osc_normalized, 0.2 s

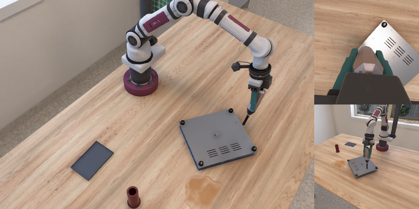R 531 42 208, 21 1 -98, 4 -100 0, 33. Camera 638 -694 986, -39 50 -77, 78 62 1

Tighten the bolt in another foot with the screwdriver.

[0.198, -0.141, 0.021, 0.000, -0.022, -0.149, 1.00]
